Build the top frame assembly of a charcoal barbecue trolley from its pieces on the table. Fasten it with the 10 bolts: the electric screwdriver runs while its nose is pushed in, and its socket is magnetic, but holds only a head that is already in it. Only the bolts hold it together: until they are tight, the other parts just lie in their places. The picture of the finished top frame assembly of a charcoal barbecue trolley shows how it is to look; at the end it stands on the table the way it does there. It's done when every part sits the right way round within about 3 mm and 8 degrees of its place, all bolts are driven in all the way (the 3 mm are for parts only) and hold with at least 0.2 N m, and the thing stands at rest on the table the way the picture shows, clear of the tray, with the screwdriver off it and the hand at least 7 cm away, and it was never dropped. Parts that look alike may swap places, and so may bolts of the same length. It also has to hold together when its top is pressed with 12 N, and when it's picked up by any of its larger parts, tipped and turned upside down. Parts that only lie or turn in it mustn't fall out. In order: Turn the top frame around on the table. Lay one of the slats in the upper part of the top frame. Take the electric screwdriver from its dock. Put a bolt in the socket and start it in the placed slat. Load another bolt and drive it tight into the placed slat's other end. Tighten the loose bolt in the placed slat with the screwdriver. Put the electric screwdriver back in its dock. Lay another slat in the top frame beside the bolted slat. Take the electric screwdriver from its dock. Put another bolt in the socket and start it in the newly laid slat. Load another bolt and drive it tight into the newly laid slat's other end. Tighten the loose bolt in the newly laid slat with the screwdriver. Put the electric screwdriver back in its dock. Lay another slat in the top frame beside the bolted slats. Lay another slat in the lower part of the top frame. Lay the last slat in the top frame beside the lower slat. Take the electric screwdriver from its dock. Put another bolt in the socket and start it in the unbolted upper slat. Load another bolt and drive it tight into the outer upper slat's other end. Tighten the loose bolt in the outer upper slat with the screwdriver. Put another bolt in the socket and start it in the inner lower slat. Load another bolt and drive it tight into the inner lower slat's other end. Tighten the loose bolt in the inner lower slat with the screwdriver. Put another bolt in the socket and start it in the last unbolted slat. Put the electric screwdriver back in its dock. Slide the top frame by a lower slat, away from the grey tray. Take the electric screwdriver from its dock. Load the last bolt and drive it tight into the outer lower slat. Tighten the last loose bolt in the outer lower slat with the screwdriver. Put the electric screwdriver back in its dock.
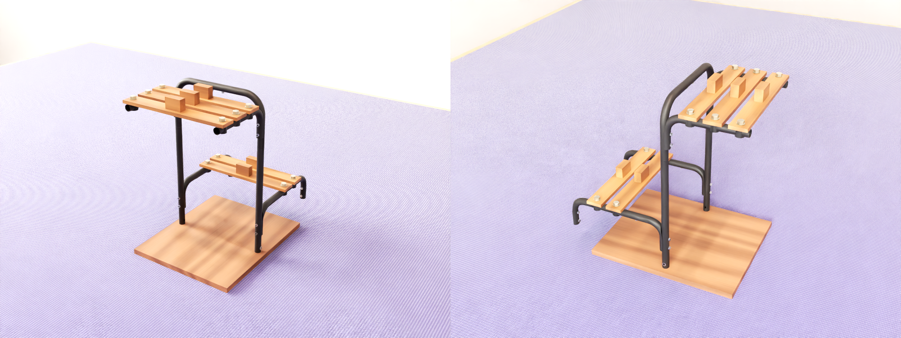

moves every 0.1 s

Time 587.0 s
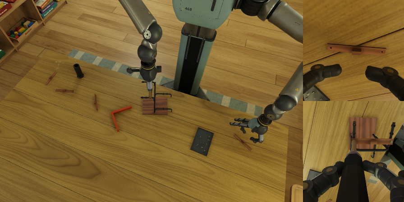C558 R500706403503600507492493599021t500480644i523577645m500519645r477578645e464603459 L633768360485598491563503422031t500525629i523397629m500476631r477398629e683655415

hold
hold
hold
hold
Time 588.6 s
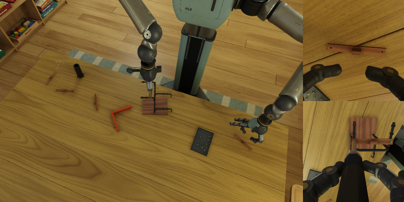C558 R500706403503600507492493599021t500480644i523577645m500519645r477578645e464603459 L633768360485598491563503422031t500525629i523397629m500476631r477398629e683655415

hold
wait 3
R499512504
R499508504
R499504503
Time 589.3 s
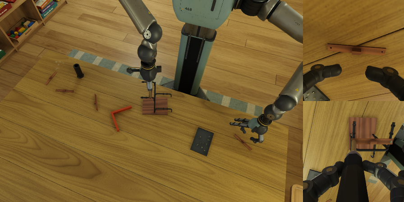C558 R500705403503600507492493599021t500480644i523577645m500518645r477578645e464603459 L633768360485598491563503422031t500525629i523397629m500476631r477398629e683655415

R499500502
R500497503500500501500
R505498507497500504500
R509501510494500508500
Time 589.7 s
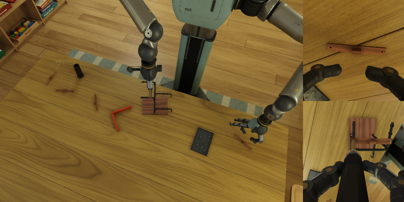C558 R500704404501600506492494599021t500479644i523577645m500518645r477578645e465602460 L633768360485598491563503422031t500525629i523397629m500476631r477398629e683655415

R511502511493499510500t500520492
R512502511494499510500
R512503510494500510500
R512504509494500510500
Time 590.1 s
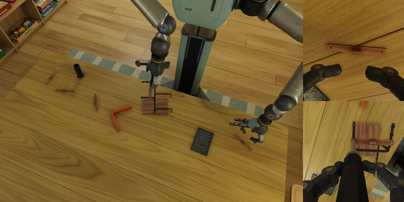C558 R505705407486599496492503600021t500479644i523577645m500518645r477578645e470598458 L633768360485598491563503422031t500525629i523397629m500476631r477398629e683655415

R511504510494500510500
R512504510494500510500
R512505510493500510500
R511505510493499511500
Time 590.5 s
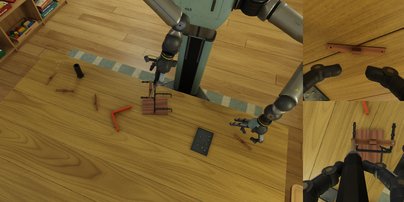C558 R510706410472595486491511599021t500479644i523577645m500518645r477578645e479596454 L633768360485598491563503422031t500525629i523397629m500476631r477398629e683655415

R511506510494499510500
R509506509495500509500e533499488
R505503506497500505500
R502499504e514494500
